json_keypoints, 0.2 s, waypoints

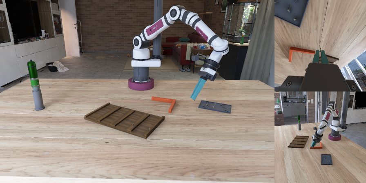R 401 244 88, 20 -45 -87, 98 6 19, 6. Camera 1231 17 410, -94 -3 -34, -3 100 0
{"arm": {"points": [377.4, 297.3, 193.2, 388.0, 242.9, 86.0, 413.7, 244.4, 91.0]}}

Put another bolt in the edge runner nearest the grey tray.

{"arm": {"points": [388.1, 287.6, 185.0, 402.2, 217.7, 87.7, 426.7, 221.4, 91.9]}}
